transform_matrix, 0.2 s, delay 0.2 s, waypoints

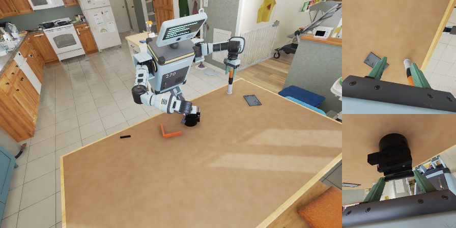R 502 -140 889, -53 46 -71, -66 -75 0, 74. L 447 284 1009, 0 0 -100, -100 1 0, 60. Base. Camera 1265 -639 1617, -70 33 -63, 50 86 -11
right matrix: 0.529 -0.659 -0.534 0.502 -0.468 -0.752 0.464 -0.140 -0.708 0.005 -0.706 0.889; gripper: 0.074
left matrix: -0.011 -1.000 -0.003 0.447 -1.000 0.011 -0.002 0.284 0.002 0.003 -1.000 1.009; gripper: 0.060
base: 0.000 0.000 0.000

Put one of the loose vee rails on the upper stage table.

right matrix: 0.532 -0.658 -0.533 0.502 -0.467 -0.753 0.463 -0.139 -0.706 0.002 -0.708 0.886; gripper: 0.065
